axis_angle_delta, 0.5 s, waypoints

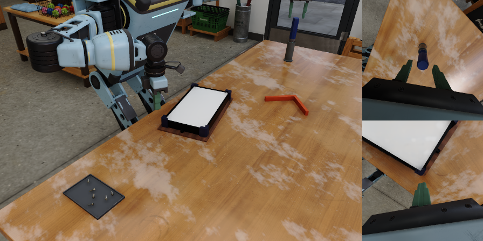R 382 -317 97, 0 0 -100, 84 -54 0, 0. L 525 589 236, 0 0 -100, 93 38 0, 52. Base. Camera 1007 -1016 645, -50 67 -55, 80 60 0

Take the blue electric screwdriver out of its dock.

right position: 0.0 0.0 0.0; rotation: -0.57 0.80 0.20 0.1; gripper: 0.0
left position: 0.0 0.0 -6.9; rotation: -0.03 -0.10 0.99 0.3
